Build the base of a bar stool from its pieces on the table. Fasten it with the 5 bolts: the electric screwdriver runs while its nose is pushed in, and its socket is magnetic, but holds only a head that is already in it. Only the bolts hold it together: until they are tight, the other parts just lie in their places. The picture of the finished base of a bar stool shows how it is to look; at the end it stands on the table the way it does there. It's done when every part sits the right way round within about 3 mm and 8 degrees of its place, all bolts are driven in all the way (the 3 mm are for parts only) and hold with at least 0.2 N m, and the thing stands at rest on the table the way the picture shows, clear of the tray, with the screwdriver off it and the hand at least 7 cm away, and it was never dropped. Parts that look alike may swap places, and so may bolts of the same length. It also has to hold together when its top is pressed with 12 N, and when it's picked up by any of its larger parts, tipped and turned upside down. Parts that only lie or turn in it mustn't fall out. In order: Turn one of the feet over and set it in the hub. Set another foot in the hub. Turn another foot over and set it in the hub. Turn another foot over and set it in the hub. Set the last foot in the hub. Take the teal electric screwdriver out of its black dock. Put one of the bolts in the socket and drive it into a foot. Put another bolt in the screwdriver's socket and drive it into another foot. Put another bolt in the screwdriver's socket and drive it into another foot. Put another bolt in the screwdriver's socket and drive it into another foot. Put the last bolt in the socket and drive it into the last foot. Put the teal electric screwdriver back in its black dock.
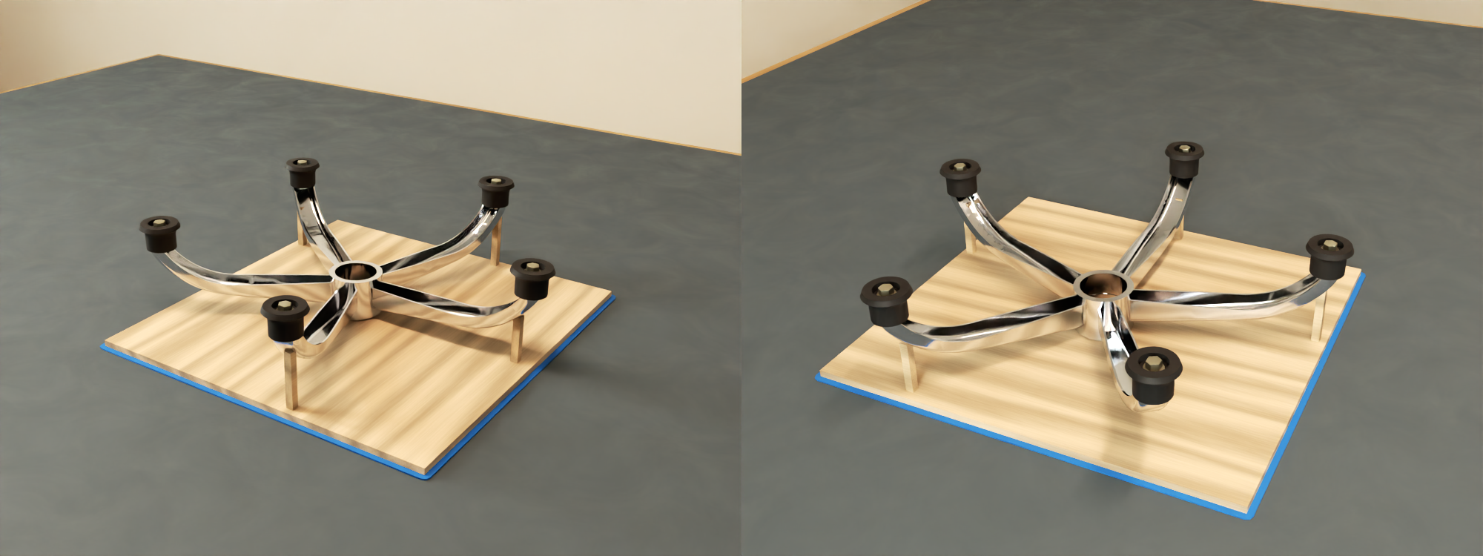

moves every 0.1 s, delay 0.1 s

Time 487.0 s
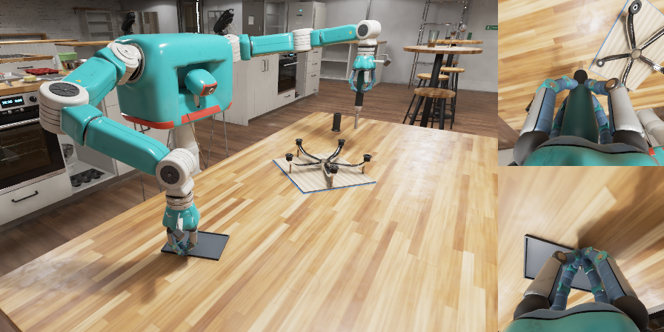C524 R460622402499600500420499560000t500495624i506500624m500506623r494500624e396541422 L607558564502600496497496400024t500516622i515500622m500478622r478500622e554515616

Li475492483m499532479r531492481
Li475492483m499532479r531492481
Li475492482m499532478r531492480
Li475492482m499532478r531492480
Li475492483m499532479r531492481
Li475492483m499532479r531492481
Li475492483m499532479r531492481
Li475492482m499532478r531492480
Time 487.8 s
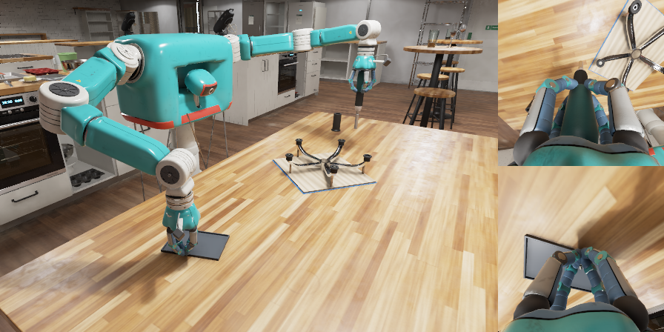C524 R460622402499600500420499560000t500495624i506500624m500506623r494500624e396541422 L607558564502600496497496400024t500516622i515500622m500478622r478500622e554515616

Li474492482m499532478r531492480
Li474492483m499532479r531492481
Li475492483m499532479r531492481
Li475492483m499532479r531492481
Li474492482m499532478r531492480
Li474492482m499532478r530492480
Li474492483m499532479r530492481
Li474492483m499532479r530492481
Li474492482m499532478r531492480
Li474492482m499532478r531492480
Li474492482m499532478r530492480
Li474492483m499532479r530492481
Li474492483m499532479r530492481
Li474492482m499532478r530492480
Li474492482m499533478r530492480
Li474492482m499532478r530492480
Li474492483m499532479r530492481
Li474492483m499532479r530492481
Li474492482m499532478r530492480
Li474492482m499533478r530492480
Li474492482m499532478r530492480
Li474492482m499532479r530492481
Li474492482m499532479r530492481
Li474492482m499532478r530492480
Li474492482m499533478r530492480
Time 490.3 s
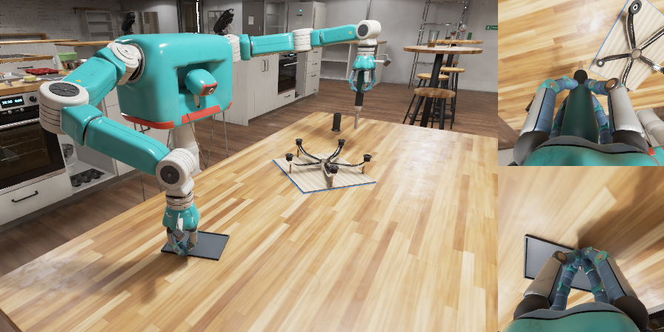C524 R460622402499600500420499560000t500495624i506500624m500506623r494500624e396541422 L607558564502600496497496400024t500516622i515500622m500478622r478500622e554515616

Li474492482m499532478r530492480
Li474492482m499532479r530492481
Li474492482m499532479r530492481
Li474492482m499532478r530492480
Li474492482m499533478r530492480
Li474492482m499532478r530492480
Li474492482m499532479r530492481
Li474492482m499532479r530492481
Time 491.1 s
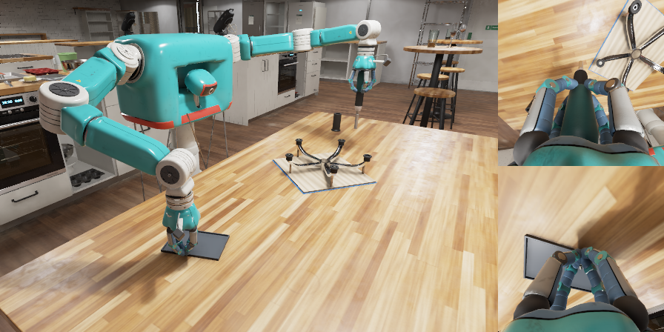C524 R460622402499600500420499560000t500495624i506500624m500506623r494500624e396541422 L607558564502600496497496400024t500516622i515500622m500478622r478500622e554515616

Li474492482m499532478r530492480
R499498502 Li474492482m499533478r530492480
R499498503 Li474492482m499532478r530492480
R499498504 Li474492482m499532479r530492481
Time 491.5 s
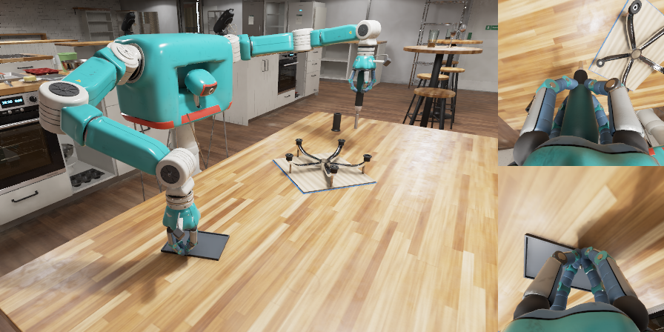C524 R460622402499600500420499560000t500495624i506500624m500506623r494500624e396541422 L607558564502600496497496400024t500516622i515500622m500478622r478500622e554515616

R499498505 Li474492482m499532479r530492481
R498499504 Li474492482m499532479r530492481
R498499504 Li474492482m499533478r530492480
R499498504 Li474492482m499533478r530492480
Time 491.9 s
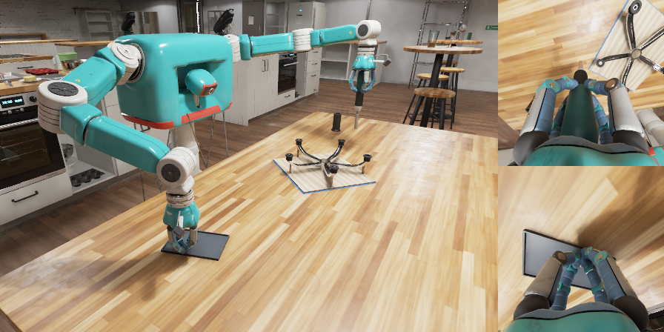C524 R460622404499600500420499560000t500495624i506500624m500506623r494500624e395541422 L607558564502600496497496400024t500516622i515500622m500478622r478500622e554515616

R499498504 Li474492482m499532479r530492481
Li474492482m499532479r530492481
R499496501 Li474492482m499532479r530492481
R499493500 Li474492482m499533478r530492481
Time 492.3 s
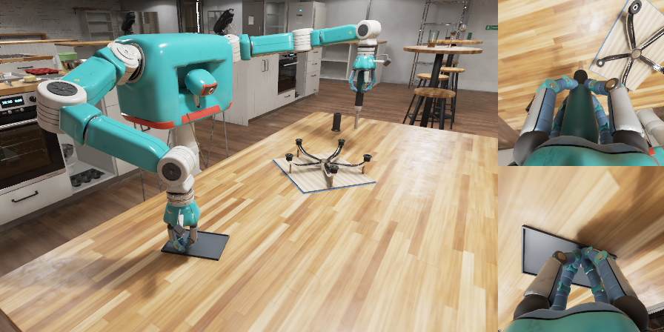C524 R459622405499600500420499560000t500495624i506500624m500506623r494500624e395541422 L607558564502600496497496400024t500516622i515500622m500478622r478500622e554515616

R500491501 Li474492482m499533478r530492481
R499493504t500512493i483500489m500484490r517500489 Li474492482m499532479r530492481
R498496507t500503497i494500495m500494495r506500495 Li474492482m499532479r530492481
R497499510t500492499i506500498m500506499r494500498 Li474492482m499532479r530492481
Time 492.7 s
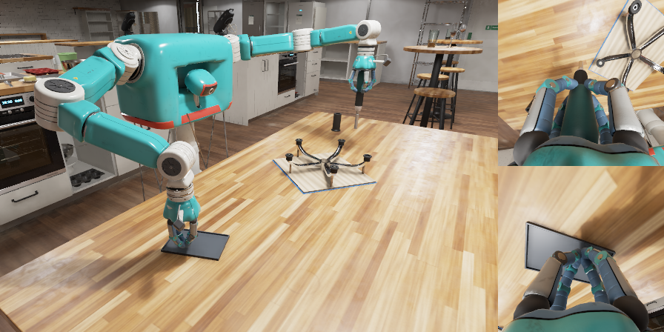C524 R459619406500600500420500560000t500494624i506500624m500506624r494500624e394539422 L607558564502600496497496400024t500516622i515500622m500478622r478500622e554515616

R496499515t500488500i510500499m500511499r490500499 Li474492482m499533478r530492481
R496499516t500491500i509500500m500510500r491500500 Li474492482m499533478r530492481
R498499512m500507501e498496499 Li474492482m499532479r530492481
R499499508 Li474492482m499532479r530492481
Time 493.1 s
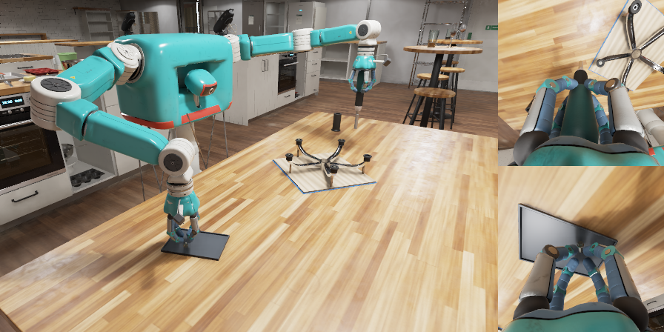C524 R458619412499600500420499560017t500484623i515500623m500515622r485500623e392539422 L607558564502600496497496400024t500516622i515500622m500478622r478500622e554515616

L499497501i474492482m499532479r530492481
Li474492482m499533478r530492481
Li474492482m499533478r530492481
Li474492482m499532479r530492481
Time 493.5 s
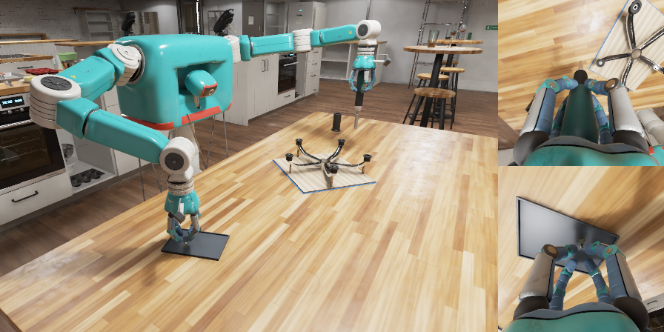C524 R458619413499600500420499560019t500484623i517500623m500516623r483500623e392538421 L607558564502600496497496400024t500516622i515500622m500478622r478500622e554516616

Li474492482m499532479r530492481
Li474492482m499532479r530492481
Li474492482r530492481
Li474492482r530492481
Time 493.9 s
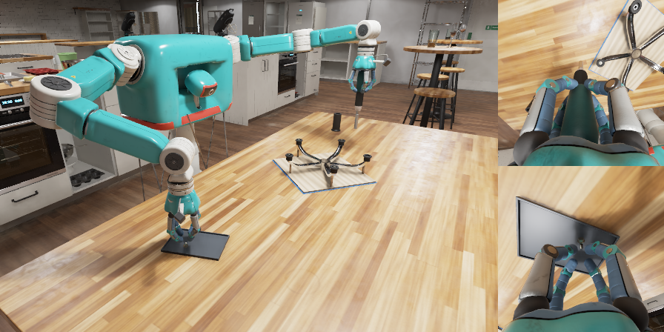C524 R458619413499600500420499560019t500484623i517500623m500516623r483500623e392538421 L607558564502600496497496400024t500516622i515500622m500478622r478500622e554516616

Li474492482r530492481
Li474492482r530492481
Li474492482r530492481
Li474492482r530492481
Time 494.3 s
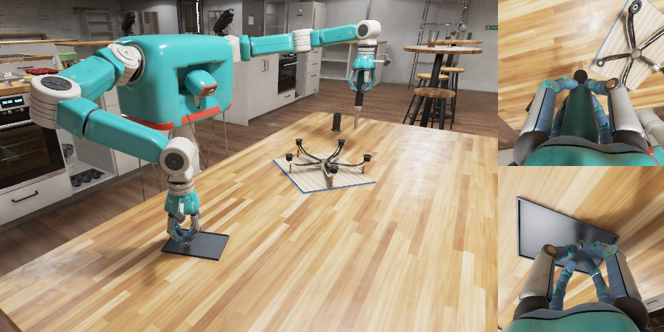C524 R458619413499600500420499560019t500484623i517500623m500516623r483500623e392538421 L607558564502600496497496400024t500516622i515500622m500478622r478500622e554516616

Li474492482r530492481
Li474492482r530492481
Li474492482r530492481
Li474492482r530492481
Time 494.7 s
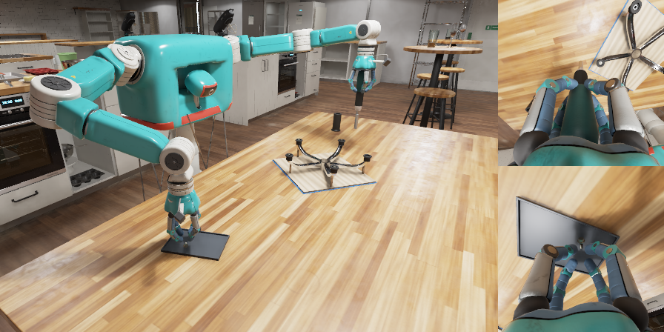C524 R458619413499600500420499560019t500484623i517500623m500516623r483500623e392538421 L607558564502600496497496400024t500516622i515500622m500478622r478500622e554516616

Li474492482r530492481
Li474492482r530492481
Li474492482r530492481
Li474492482r530492481
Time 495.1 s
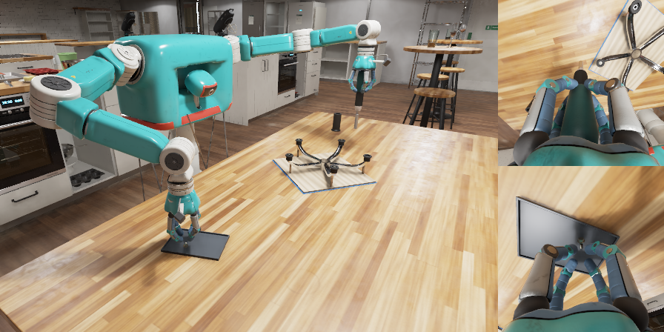C524 R458619413499600500420499560019t500484623i517500623m500516623r483500623e392538421 L607558564502600496497496400024t500516622i515500622m500478622r478500622e554516616

Li474492482r530492481
Li474492482r530492481
Li474492482r530492481
Li474492482r530492481
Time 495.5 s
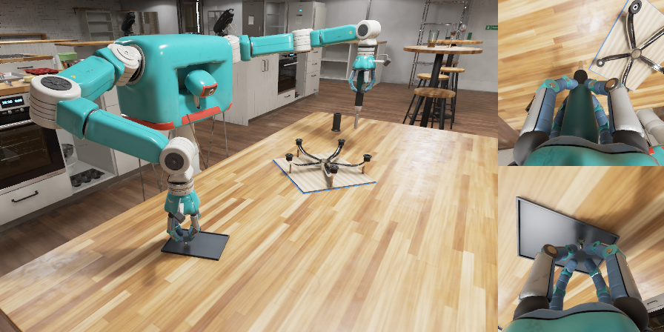C524 R458619413499600500420499560019t500484623i517500623m500516623r483500623e392538421 L607558564502600496497496400024t500516622i515500622m500478622r478500622e554516616

Li474492482r530492481
Li474492482r530492481
Li474492482r530492481
Li474492482r530492481
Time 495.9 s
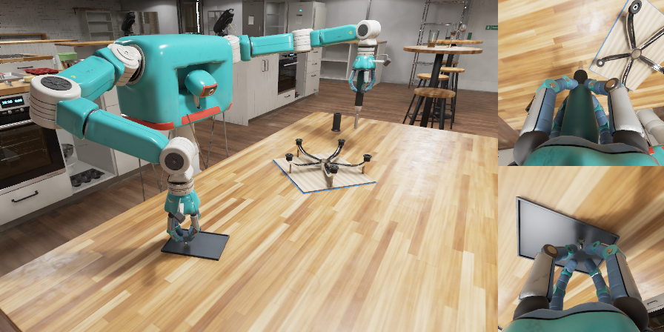C524 R458619413499600500420499560019t500484623i517500623m500516623r483500623e392538421 L607558564502600496497496400024t500516622i515500622m500478622r478500622e554516616

Li474492482r530492481
Li474492482r530492481
Li474492482r530492481
Li474492482r530492481
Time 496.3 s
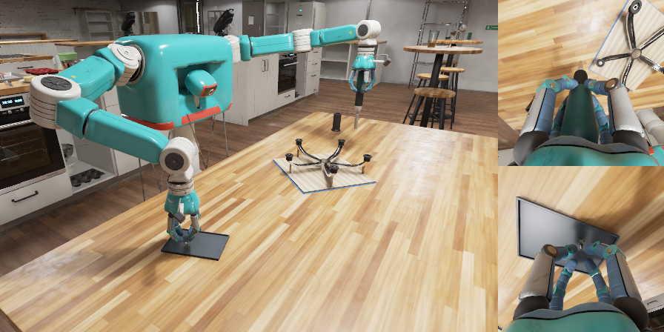C524 R458619413499600500420499560019t500484623i517500623m500516623r483500623e392538421 L607558564502600496497496400024t500516622i515500622m500478622r478500622e554516616

Li474492482r530492481
Li474492482r530492481
Li474492482r530492481
Li474492482r530492481
Li474492482r530492481
Li474492482r530492481
Li474492482r530492481
Li474492482r530492481
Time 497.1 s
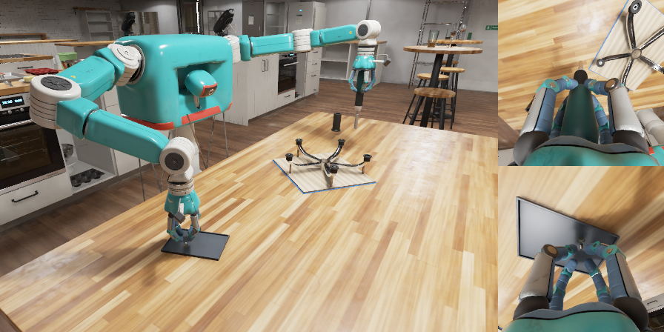C524 R458619413499600500420499560019t500484623i517500623m500516623r483500623e392538421 L607558564502600496497496400024t500516622i515500622m500478622r478500622e554516616

Li474492482r530492481
Li474492482r530492481
Li474492481r530492481
Li474492481r530492481
Li474492481r530492481
Li474492482r530492481
Li474492482r530492481
Li474492482r530492481
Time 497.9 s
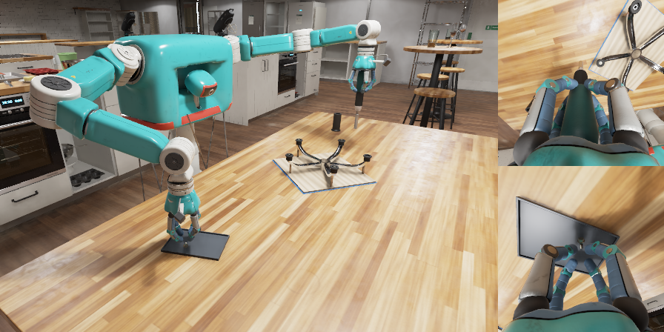C524 R458619413499600500420499560019t500484623i517500623m500516623r483500623e392538421 L607558564502600496497496400024t500516622i515500622m500478622r478500622e554516616

Li474492482r530492481
Li474492482r530492481
Li474492482r530492481
Li474492482r530492481
Li474492482r530492481
Li474492482r530492481
Li474492482r530492481
Li474492482r530492481
Li474492482r530492481
Rt500501500 Li474492482r530492481
R499499499500499500500t500504499i494500498m500494498r505500498 Li474492482r530492481
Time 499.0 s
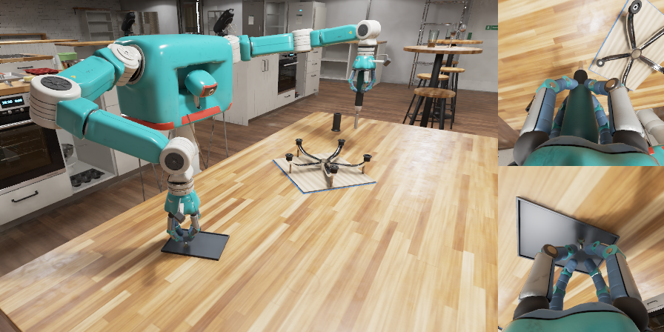C524 R458619413499600500420499560019t500484623i517500623m500516623r483500623e392538421 L607558564502600496497496400024t500516622i515500622m500478622r478500622e554516616

R499499498t500508496i489500495m500489495r510500495 Li474492482r530492481
R499499497499499499500t500508496i488500494m500488494r512500494 Li474492482r530492481
R500500496499499499500t500498501i502500502m500502502r498500502 Li474492482r530492481
R500500495500499500500 Li474492482r530492481
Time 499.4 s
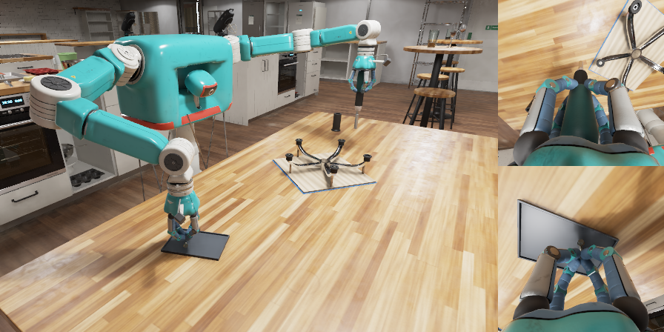C524 R458620412500600500419500558003t500491620i508500619m500508619r492500619e392538421 L607558564502600496497496400024t500516622i515500622m500478622r478500622e554516616

R500500496500498500500 Li474492481r530492481
R500500496i503500501 Li474492481r530492481
R500500495500499500500 Li474492482r530492481
R500501495500499500500m500501500 Li474492482r530492481
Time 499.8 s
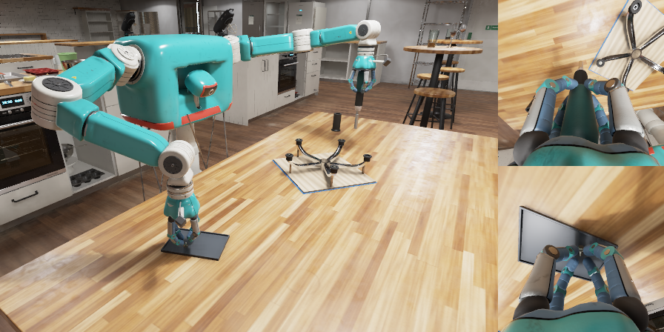C524 R459620410500600500418500557015t500486623i514500623m500514623r485500623e393538421 L607558564502600496497496400024t500516622i515500622m500478622r478500622e554516616

R500501496 Li474492482r530492481
R500502497500499500500 Li474492481r530492481
R500503499 Li474492481r530492481
R499503500 Li474492481r530492481
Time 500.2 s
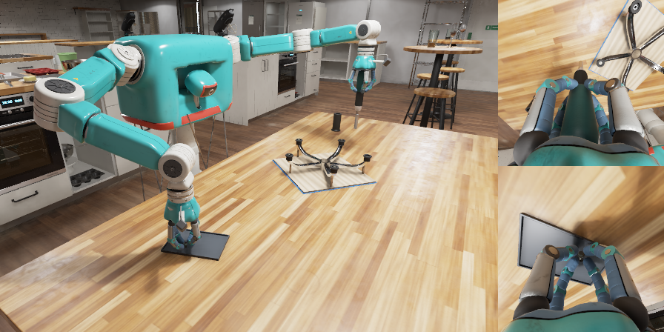C524 R459622408500600500417500555015t500486623i514500623m500514623r485500623e394539421 L607558564502600496497496400024t500516622i515500622m500478622r478500622e554516616

R499503500 Li474492482r530492481
R499503500 Li474492482r530492481
R498502501 Li474492481r530492481
R499498500 Li474492481r530492481
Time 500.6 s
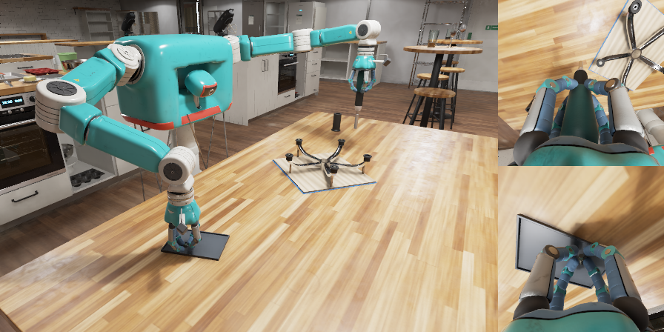C524 R459623408500600500417500555015t500486623i514500623m500514623r485500623e395540422 L607558564502600496497496400024t500516622i515500622m500478622r478500622e554516616

Li474492481r530492481
Li474492482r530492481
Li474492482r530492481
R499499501 Li474492481r530492481
Li474492481r530492481
Li474492481r530492481
Li474492481r530492481
Li474492482r530492481
Li474492482r530492481
Li474492481r530492481
Li474492481r530492481
Li474492481r530492481
Li474492481r530492481
Li474492481r530492481
Rt500504500i496500500m500496500r504500500 Li474492481r530492481
Rt500505500i495500500m500495500r505500500 Li474492481r530492481
